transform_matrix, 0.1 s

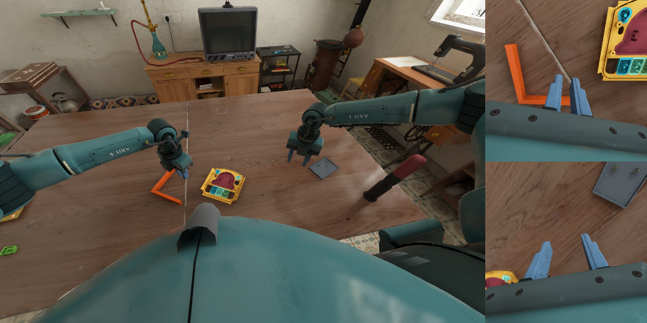R 460 -304 88, 0 0 -100, -53 -85 0, 48. L 491 137 75, 1 0 -100, -69 -73 -1, 14. Base. Camera 104 -15 579, 62 -12 -77, -20 -98 0
right matrix: 0.846 -0.534 -0.005 0.460 -0.534 -0.846 0.004 -0.304 -0.006 -0.001 -1.000 0.088; gripper: 0.048
left matrix: 0.726 -0.688 0.008 0.491 -0.688 -0.726 0.001 0.137 0.005 -0.006 -1.000 0.075; gripper: 0.014
base: 0.000 0.000 0.000

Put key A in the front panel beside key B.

right matrix: 0.846 -0.534 -0.006 0.460 -0.534 -0.846 0.004 -0.304 -0.007 0.000 -1.000 0.088
left matrix: 0.669 -0.743 -0.001 0.478 -0.743 -0.669 0.002 0.185 -0.002 -0.001 -1.000 0.078
